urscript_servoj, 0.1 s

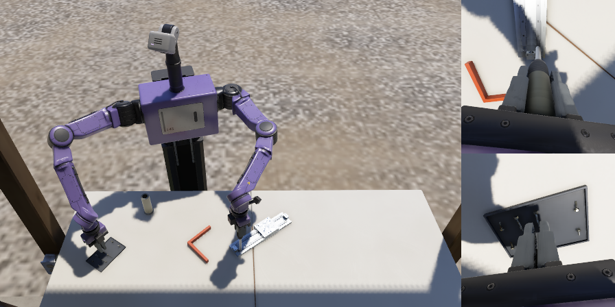R joints 114 65 28 92 -62 -53 -7, 475 -445 41, 7 5 -100, -60 80 0, 8. L joints 88 22 83 62 -58 -100 -8, 622 138 166, 0 1 -100, 98 19 1, 29. Torso joints 774. Base. Camera 1498 -99 1486, -70 16 -70, 24 97 -2
servoj([1.9841, 1.1338, 0.4853, 1.5983, -1.0864, -0.9247, -0.1293]) # right
rq_move(234) # right
servoj([1.5397, 0.3821, 1.4487, 1.0830, -1.0099, -1.7392, -0.1423]) # left
rq_move(176) # left
set_torso([0.774])
set_base([0.000, 0.000, 0.0000])

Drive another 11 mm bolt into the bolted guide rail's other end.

servoj([1.9809, 1.1306, 0.4876, 1.5943, -1.0815, -0.9258, -0.1318]) # right
rq_move(231) # right
servoj([1.5306, 0.3793, 1.4491, 1.0746, -1.0133, -1.7308, -0.1533]) # left
rq_move(254) # left
